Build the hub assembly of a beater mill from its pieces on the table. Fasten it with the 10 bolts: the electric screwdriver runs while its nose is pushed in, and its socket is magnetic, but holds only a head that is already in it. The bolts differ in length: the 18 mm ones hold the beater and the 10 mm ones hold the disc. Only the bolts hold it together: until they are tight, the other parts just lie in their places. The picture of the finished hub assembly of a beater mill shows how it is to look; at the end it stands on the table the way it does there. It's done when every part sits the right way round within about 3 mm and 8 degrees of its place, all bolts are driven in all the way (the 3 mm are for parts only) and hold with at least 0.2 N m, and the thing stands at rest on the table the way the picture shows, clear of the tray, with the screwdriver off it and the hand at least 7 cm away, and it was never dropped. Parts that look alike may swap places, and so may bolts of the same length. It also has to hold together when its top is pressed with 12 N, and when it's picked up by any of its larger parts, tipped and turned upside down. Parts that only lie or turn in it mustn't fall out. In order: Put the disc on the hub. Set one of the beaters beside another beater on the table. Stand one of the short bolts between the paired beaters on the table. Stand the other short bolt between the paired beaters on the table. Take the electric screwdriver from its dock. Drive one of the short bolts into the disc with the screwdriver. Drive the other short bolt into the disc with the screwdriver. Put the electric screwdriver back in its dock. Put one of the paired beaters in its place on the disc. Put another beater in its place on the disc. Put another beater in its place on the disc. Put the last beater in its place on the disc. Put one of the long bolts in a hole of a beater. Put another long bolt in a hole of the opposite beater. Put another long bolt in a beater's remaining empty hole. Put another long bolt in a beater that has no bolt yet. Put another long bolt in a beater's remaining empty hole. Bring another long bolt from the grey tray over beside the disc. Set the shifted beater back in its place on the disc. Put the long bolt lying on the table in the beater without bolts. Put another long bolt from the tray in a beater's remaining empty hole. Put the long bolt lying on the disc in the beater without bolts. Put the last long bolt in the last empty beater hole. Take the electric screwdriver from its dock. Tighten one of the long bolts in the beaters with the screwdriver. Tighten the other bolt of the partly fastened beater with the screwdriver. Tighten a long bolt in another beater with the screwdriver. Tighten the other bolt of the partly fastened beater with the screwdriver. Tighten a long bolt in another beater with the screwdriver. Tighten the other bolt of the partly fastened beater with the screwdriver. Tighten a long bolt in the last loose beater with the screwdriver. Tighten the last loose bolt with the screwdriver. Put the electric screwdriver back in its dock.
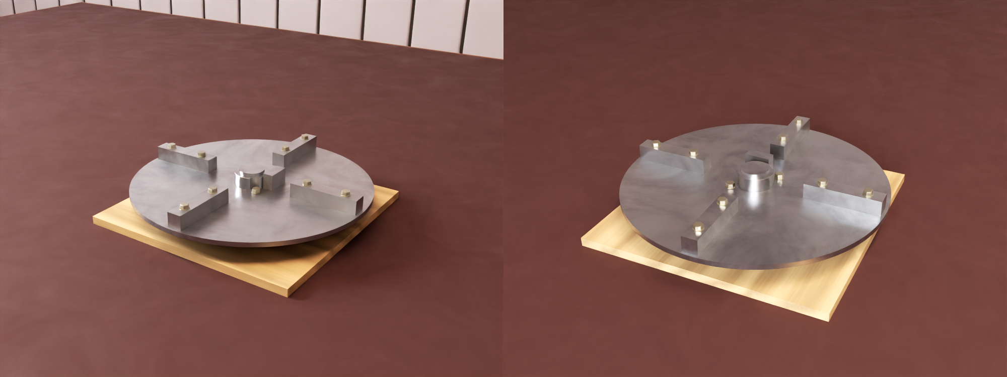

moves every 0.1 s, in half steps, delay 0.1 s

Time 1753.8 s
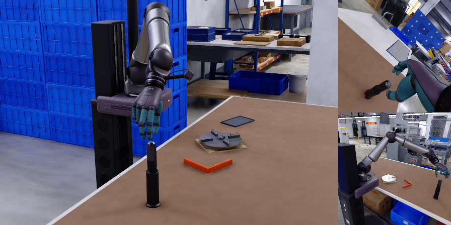C517 R483617563496599489465489407054t515512624i524582626m506582625r490540566l479539560e485539679

R501552502500526500500t500503500i500499500m500499500
R498560501500516500500t500508500i500496500m500497500r500500499l500500498
R498566501t501513498i500494499m500494499r500500497l500500497
R498562501t500499500i500499500m500499500r499500500l499500500
R497554502r500500501l500500501
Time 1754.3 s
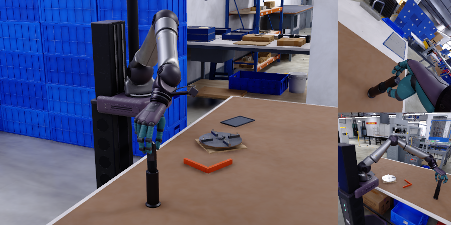C517 R483630562494599491452489413040t516522624i524577625m506578624r490540564l479539558e493546675

R498540504
R499528503
R501518502
R501512502
R499506503
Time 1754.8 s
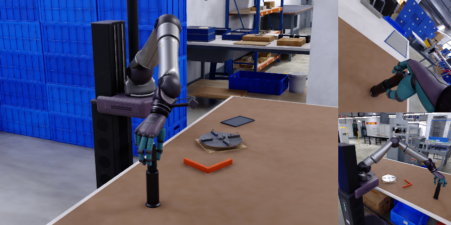C517 R483638562494599490452489413049t515515624i524579626m506579625r490540566l479539559e495550672

hold
hold
R499498503
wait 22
R499500503
R499502503i500499500m500499501
R499506503
R498506501t500501500m501500500
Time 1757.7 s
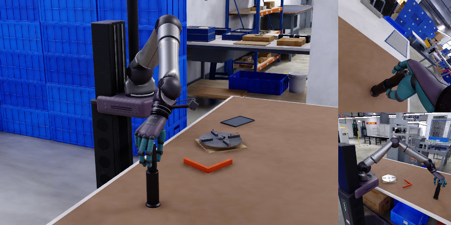C517 R483639562494599490452489413049t515515624i524579626m506579625r490540566l479539559e496550672

R498506501m500499500
R498506501
R499506503
R499506503
R499506503
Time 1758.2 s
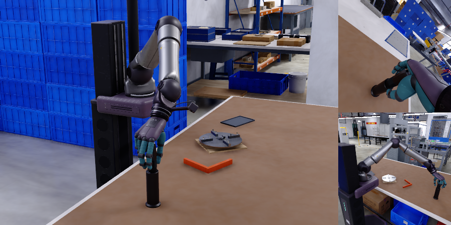C517 R483640562494599490452489413048t515515624i524578626m506578626r490540566l479539559e496551671

R498506501t500501500i500499500m500499500
R499506503
R499504503
R499506503
R499506503
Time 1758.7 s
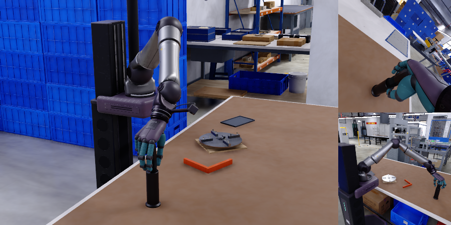C517 R483642562494599490452489413046t515516624i524578626m506577626r490540566l479539559e497552671

R499498503
hold
hold
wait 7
Rt500502500i500499500m500499500
R499500503500502500500t500509499i500495499m500495499r500500499l500500499
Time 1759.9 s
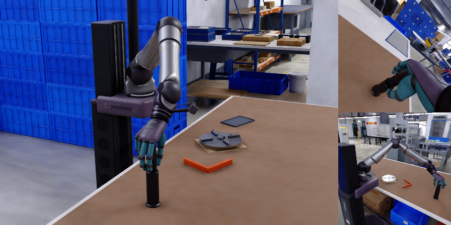C517 R483642562494599490452489413046t515516624i524578626m506577626r490540566l479539559e497552671

Rt501516497i499492499m500492498r500500497l500500498
R499498503499502498500t502525493i499487497m500487496l500500497
R498498501t502527492i499485497m500485496r500500497
Rt499493502i501503501m500503502r500500499l501500500
Rt499490502i501507502m500505502r500500502l500500503
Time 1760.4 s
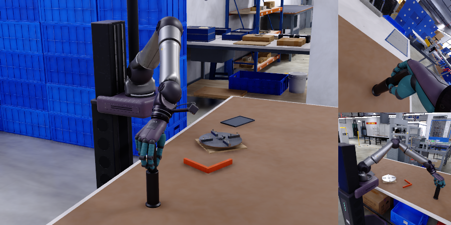C517 R483642563495599490451489413021t516530623i523565623m506568624r490540562l479539556e497552671

Rt499494502i501505502m500503502r500500504
Rt501512497i499494499m500494498r500500502l500500501
Rt502528492i498486497m500486496r500501498l500500498
Rt503533488i498484495m499484494r500500497
Rt503529489i499489497r500500497l501500497
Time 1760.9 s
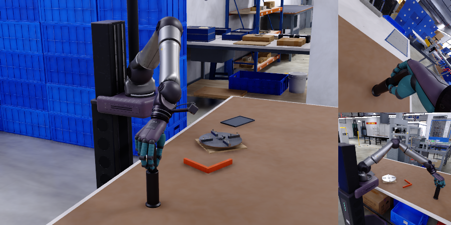C517 R483642562495599490451489413021t515529623i523564624m506567624r490540564l479539558e497552671

Rt503529489i499489497m499486495r500500497
Rl501501498
Rr500500497l500500498
R498496501t503529488m500486494l500500498
Rr500501497l500500498
Rl500501498
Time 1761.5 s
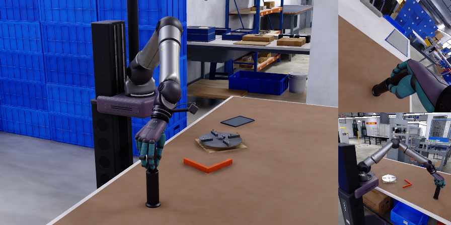C517 R483642563495599490451489413020t515529624i523563624m506567625r491540559l479539554e497552671

hold
Rr499501499
Rr499501499l500501499
R497498499
Rr500501499
Rl500501499
Rr500501499
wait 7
R497492499
R497482499
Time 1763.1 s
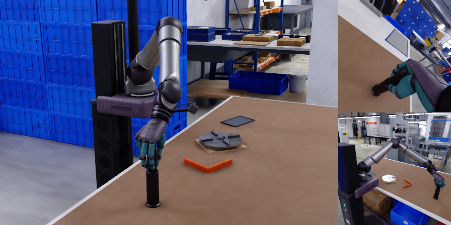C517 R483642562495599490451489413020t515530624i523563624m506566625r490543556l478542550e497552671

R497464499
R497442499
R498426501t501528489
R499416503
R498414504
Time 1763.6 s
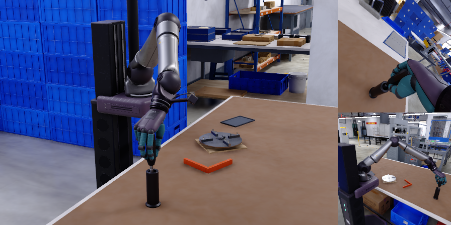C517 R483632562495599490451489414020t516530624i523564625m506567625r490543556l478542550e495548673

R499412503
R500418500
R501426502
R499442503
R498458504
